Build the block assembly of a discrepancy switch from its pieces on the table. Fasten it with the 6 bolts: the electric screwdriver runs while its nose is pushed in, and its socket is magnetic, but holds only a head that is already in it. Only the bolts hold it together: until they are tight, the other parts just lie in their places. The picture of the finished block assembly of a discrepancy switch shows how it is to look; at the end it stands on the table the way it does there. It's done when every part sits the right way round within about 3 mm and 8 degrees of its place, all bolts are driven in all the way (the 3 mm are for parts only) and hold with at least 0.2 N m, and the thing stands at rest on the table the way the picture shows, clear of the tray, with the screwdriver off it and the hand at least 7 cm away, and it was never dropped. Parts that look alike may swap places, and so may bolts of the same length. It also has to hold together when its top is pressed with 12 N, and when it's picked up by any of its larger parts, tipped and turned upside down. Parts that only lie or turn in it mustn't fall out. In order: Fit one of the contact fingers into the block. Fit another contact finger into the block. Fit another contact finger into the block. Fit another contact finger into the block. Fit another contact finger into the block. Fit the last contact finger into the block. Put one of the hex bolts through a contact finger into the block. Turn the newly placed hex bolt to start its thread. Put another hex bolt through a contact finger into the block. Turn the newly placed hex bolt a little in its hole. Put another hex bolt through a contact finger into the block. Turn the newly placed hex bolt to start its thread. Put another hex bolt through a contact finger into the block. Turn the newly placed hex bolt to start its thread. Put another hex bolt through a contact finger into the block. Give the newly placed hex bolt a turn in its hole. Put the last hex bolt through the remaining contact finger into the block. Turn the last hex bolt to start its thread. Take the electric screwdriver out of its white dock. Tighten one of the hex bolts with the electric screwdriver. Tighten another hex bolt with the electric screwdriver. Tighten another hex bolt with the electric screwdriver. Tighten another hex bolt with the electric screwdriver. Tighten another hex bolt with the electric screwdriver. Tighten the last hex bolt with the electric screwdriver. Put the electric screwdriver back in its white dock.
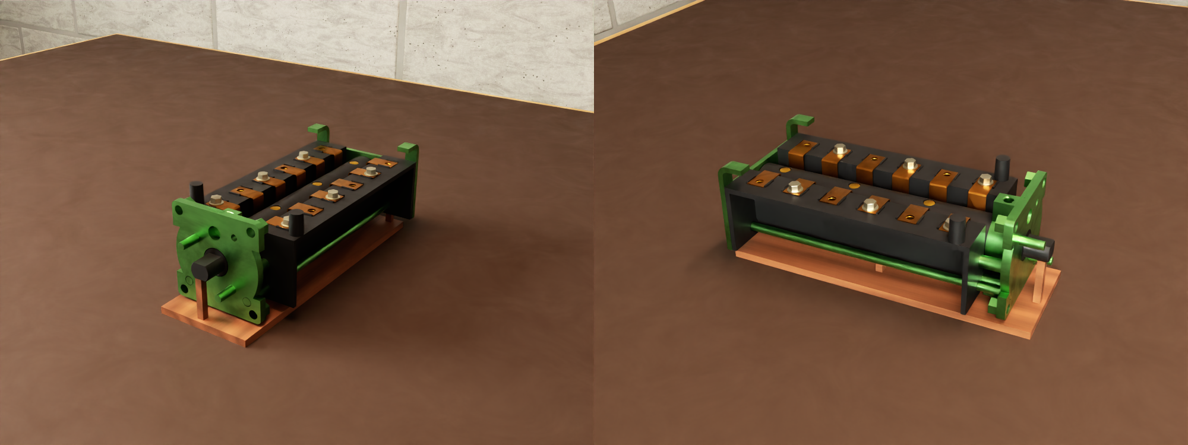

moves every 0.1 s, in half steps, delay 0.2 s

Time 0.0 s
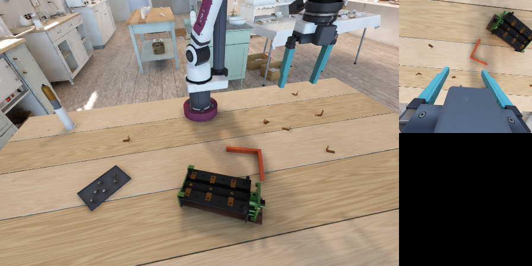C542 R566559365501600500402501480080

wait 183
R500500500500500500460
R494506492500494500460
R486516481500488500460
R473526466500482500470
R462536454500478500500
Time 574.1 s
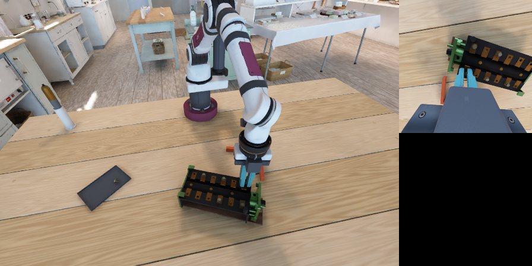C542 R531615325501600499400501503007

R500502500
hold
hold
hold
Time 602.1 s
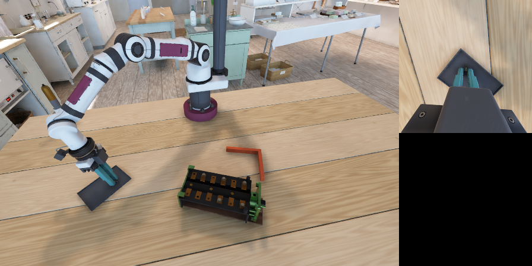C542 R421633342519598499496500400011

R502466499500496503500
R506454498497492507500
R523444491493486515500
R542438482489478523500
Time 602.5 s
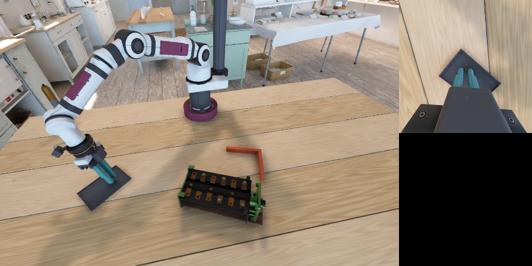C542 R421628341517598499499499400011

R558444478486472528500
R568454475484472529500
R574464473484474529500
R576470472483474532500
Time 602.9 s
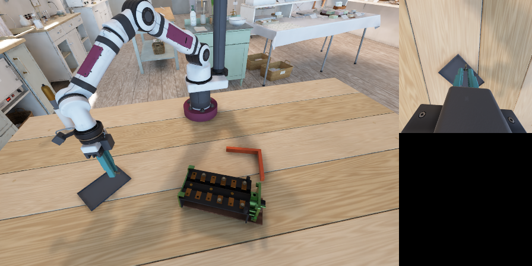C542 R431615337499600491517491402011

R577476477482474533500
R576480479481474531500
R570484481481476528500
R563490484483480525500
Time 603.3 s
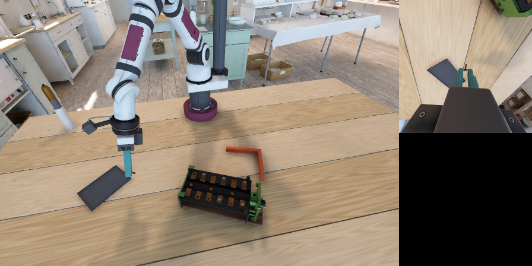C542 R448609331477594475539485409011

R557494486485482521500
R552494490487484519500
R555496490485482521500
R562496487482480526500
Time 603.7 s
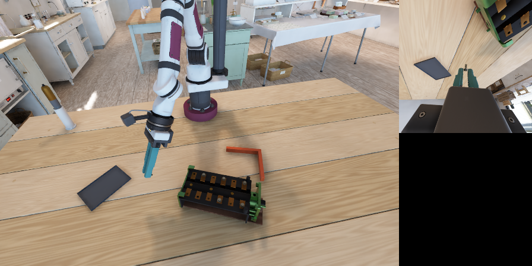C542 R461606328465585460556484418011

R574498486478474531500
R585500485476470535500
R587504487477468536500
R575510491480470537500
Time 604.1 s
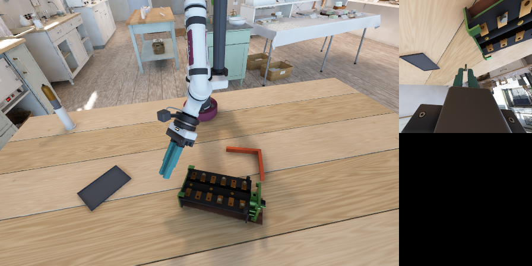C542 R476605325457569442572488431011

R553514494484478529500
R529514496489486523500
R512510499495492514500
hold
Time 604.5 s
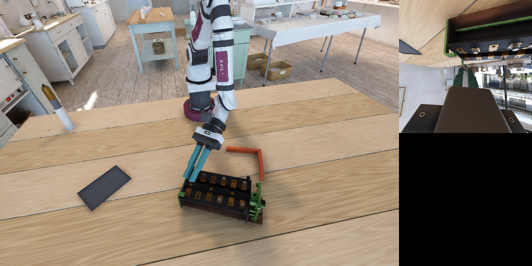C542 R490607323455549425585499447011

hold
hold
hold
hold
hold
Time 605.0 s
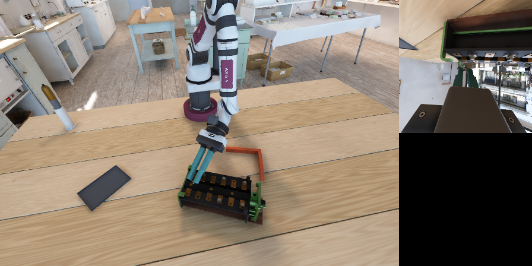C542 R491608323454546424586502449011

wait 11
R500500497
R505500484
R509502469
R513504463
R513506466
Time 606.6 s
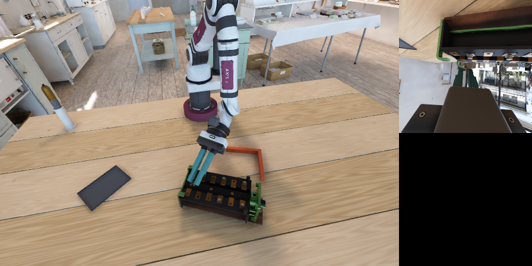C542 R492608320454546424586502449011

R508508477
R505512489
R503510498
hold
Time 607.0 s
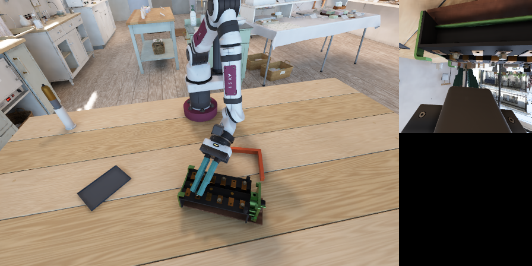C542 R494610314454546424586502449011

R500502500
R500504500
hold
R500502500
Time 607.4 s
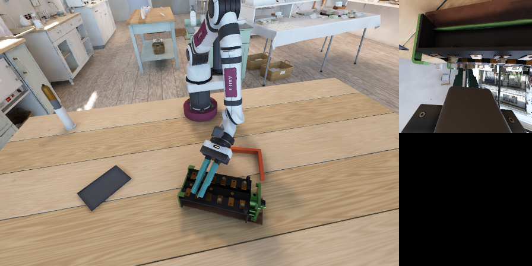C542 R494611314454546424586502449011

R500502500
R500502500
R500502500
R498502501
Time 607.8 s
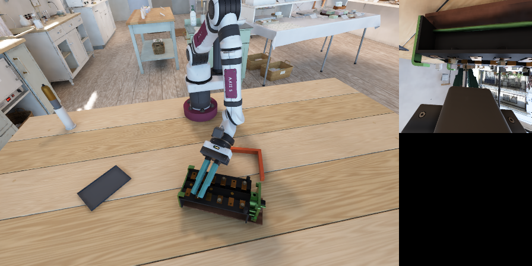C542 R494612314454546424586502449011

hold
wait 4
R501502502
R501504502
R501506502
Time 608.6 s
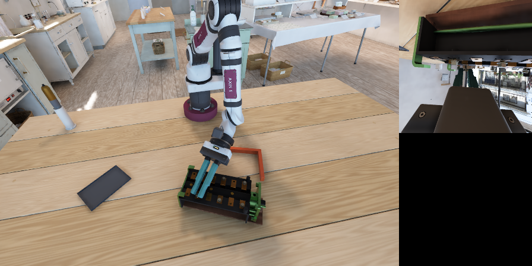C542 R494612315454546424586502449011

hold
R500502500
R500502500
R500504500
